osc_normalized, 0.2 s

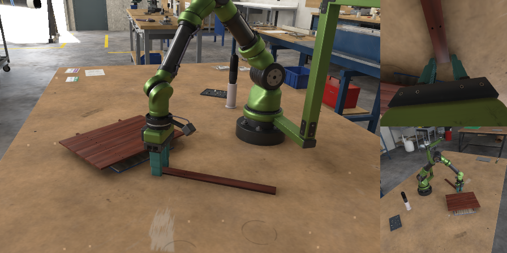R 371 164 12, 0 0 -100, 51 86 0, 39. Camera 472 911 459, -22 -89 -40, -97 23 2

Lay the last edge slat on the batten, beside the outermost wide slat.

[-0.008, 0.010, 0.119, 0.000, 0.000, 0.097, 0.16]
